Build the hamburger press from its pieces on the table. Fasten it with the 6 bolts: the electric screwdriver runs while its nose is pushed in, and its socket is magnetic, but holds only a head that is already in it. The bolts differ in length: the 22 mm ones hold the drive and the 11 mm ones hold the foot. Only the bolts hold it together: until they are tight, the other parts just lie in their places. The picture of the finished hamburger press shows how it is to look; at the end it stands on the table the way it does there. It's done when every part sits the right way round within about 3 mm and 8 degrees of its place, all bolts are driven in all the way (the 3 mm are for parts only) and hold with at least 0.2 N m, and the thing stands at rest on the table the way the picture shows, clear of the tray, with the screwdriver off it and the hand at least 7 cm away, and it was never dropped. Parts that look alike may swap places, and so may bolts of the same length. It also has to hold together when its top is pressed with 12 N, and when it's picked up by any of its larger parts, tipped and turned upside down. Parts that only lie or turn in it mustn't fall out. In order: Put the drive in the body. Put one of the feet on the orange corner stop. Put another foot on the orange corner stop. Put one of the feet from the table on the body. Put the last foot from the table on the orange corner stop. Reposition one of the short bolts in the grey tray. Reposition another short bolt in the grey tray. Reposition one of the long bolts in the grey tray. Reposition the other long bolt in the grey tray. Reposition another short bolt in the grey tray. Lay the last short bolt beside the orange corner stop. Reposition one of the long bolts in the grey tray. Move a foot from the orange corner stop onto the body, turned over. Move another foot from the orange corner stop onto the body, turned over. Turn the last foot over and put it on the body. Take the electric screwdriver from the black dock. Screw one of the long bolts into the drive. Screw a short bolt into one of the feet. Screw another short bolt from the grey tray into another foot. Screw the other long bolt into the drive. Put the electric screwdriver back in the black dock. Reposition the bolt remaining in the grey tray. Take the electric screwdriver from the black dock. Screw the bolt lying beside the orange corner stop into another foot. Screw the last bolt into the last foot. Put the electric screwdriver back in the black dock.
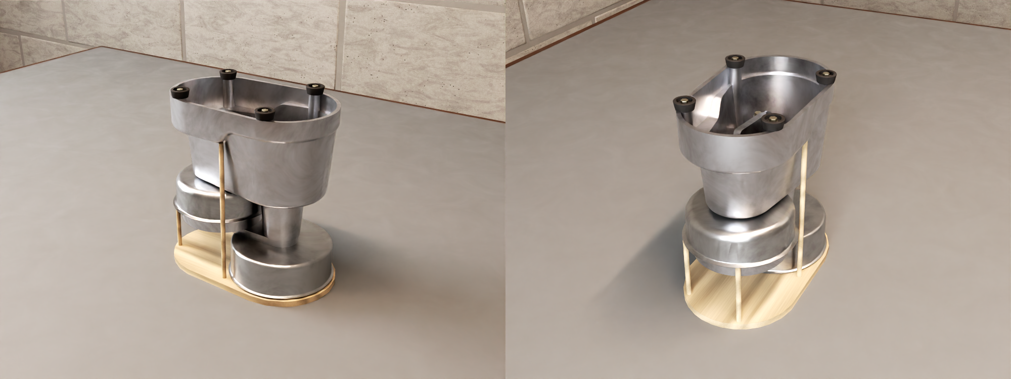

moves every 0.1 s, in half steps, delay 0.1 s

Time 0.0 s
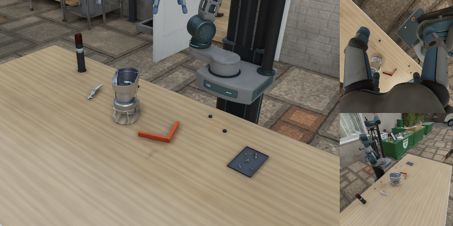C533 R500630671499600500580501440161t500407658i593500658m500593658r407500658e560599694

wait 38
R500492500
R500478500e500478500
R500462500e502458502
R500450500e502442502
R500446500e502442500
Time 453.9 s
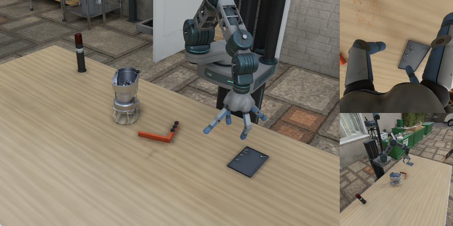C533 R564702538500600498540498409078t500453658i624500639m500550658r376500638e547598595

R436496535498466502500t500513500m500488500
R437496537498466502500t500513500m500487500
R437498539500466502500t500513500m500487500
R437498539500466502500t500506500m500487500
R437500537498466502500t500506500m500494500
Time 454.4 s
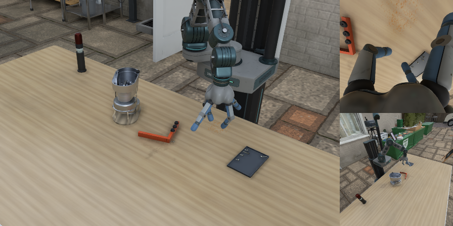C533 R547701547500600497567498426040t500473658i624500639m500532658r376500638e538594606

R437500537498466502500m500494500
R437500537499468504500t500504499m500496499
R436504535499470504500t500507497i498500502m500489496r502500502
R438508535498472502500t500501500i501500499m500498500r500500499
R439512537500474502500t500498501i501500499
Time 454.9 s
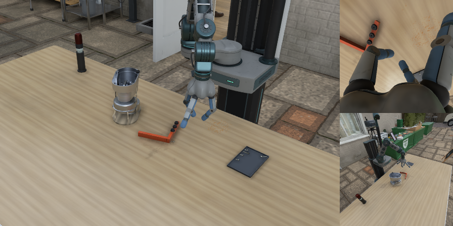C533 R531702557499600495586499449022t500480656i623500639m500521656r377500639e531591615

R440512534501476504500r499500499
R442512534499478504500
R444520531498484502500
R447536530500490502500e475516508
R462546521
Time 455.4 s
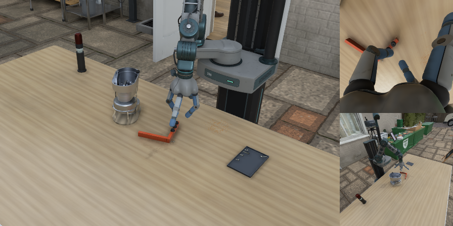C533 R515706566498600494594500467027t500477658i624500638m500523658r376500638e525591621

R480544513
R495538503
R500528500
R500518502
R500510502
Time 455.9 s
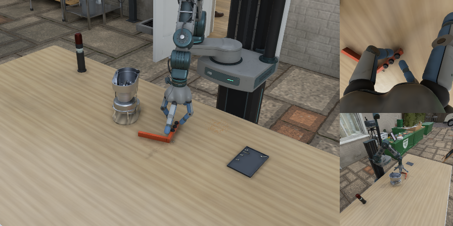C533 R511716568497600495595501468027t500477658i624500638m500523658r376500638e522596618

hold
hold
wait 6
R500502500
R502504500
R504508499
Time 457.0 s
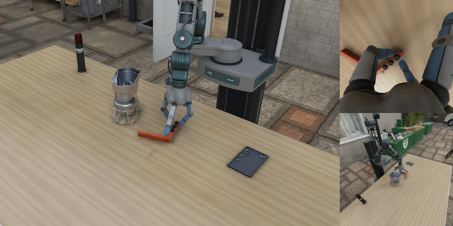C533 R511717568497600494595501468027t500477658i624500638m500523658r376500638e522596617

R504508499
R502506500
hold
hold
Rt500505500m500495500
hold
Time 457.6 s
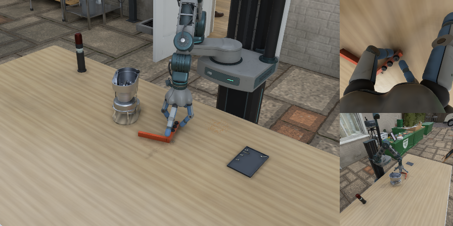C533 R512719568497600494595501468027t500477658i624500638m500523658r376500638e522597616

Rt500506500m500495500
Rt500506500m500495500
Rt500506500m500495500
Rt500501499m500498499
Rt500501498i498500502m500498498r502500501
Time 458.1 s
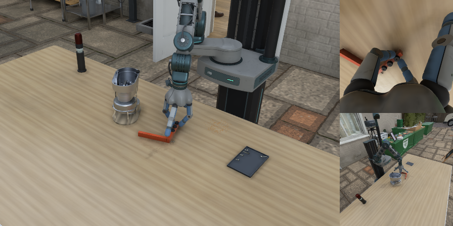C533 R512719568497600494595501468014t500484658i624500638m500517658r376500638e522597616

R500502502r502500502
R500500502i498500502r503500503
R501494506t500501500r503500503
R503490512i499500501
R507492521r500500499
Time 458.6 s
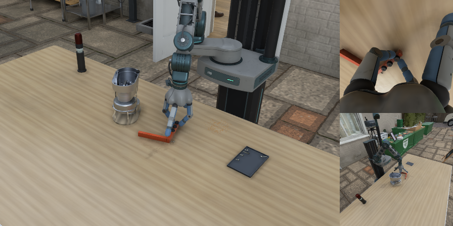C533 R512718569497600494595501468015t500484657i622500640m500517657r379500641e522597616

R510496524r499500499
R510500524r500500499
R506502519t500502499r501500501
hold
hold
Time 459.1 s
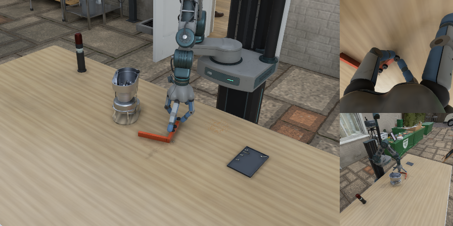C533 R514717574497600494595501468015t500483658i622500640m500517657r380500641e523595620

Rr501500501
hold
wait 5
R498502500
R498506498
R497508497
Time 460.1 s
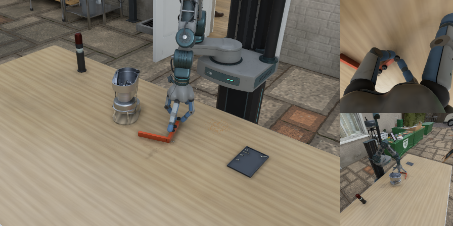C533 R514718575497600495595501468015t500484657i622500640m500517657r381500642e523595620

R500508498
R500506500
R500504500
R500504498
R500504498
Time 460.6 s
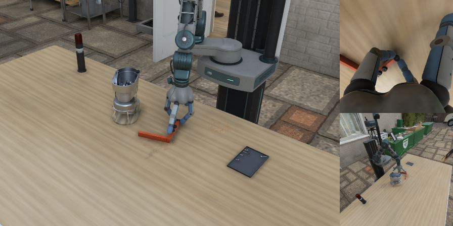C533 R513719574497600494595501468015t500484657i622500640m500517657r381500642e522596619

R499504496
R499504496
R499502496
R499500494
hold
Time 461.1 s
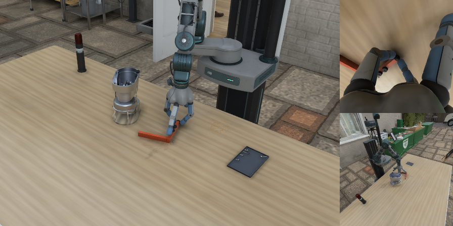C533 R513720573497600494595501468015t500484657i622500640m500517657r381500642e522596618

hold
R501500506
R506496515
R506490519
R505482513
